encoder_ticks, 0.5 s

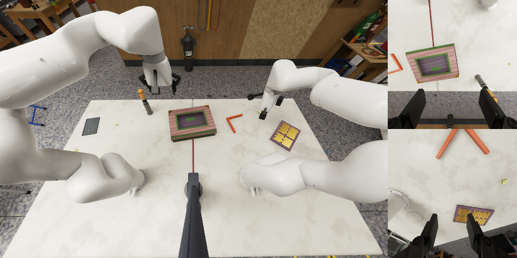R joints 19 -27 -24 140 -19 73 -52, 371 -404 223, -12 -13 -98, 84 -55 -3, 52. L joints 52 -21 -15 110 -5 90 -142, 368 132 390, 0 0 -100, 0 100 0, 89. Camera -91 -1 794, 53 -1 -85, -1 -100 0
2268,1741,1776,3644,1832,2874,1461,52,2642,1807,1876,3305,1986,3072,434,89

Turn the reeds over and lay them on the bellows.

2151,1857,1738,3654,1793,2750,1824,53,2642,1807,1876,3305,1986,3072,434,89
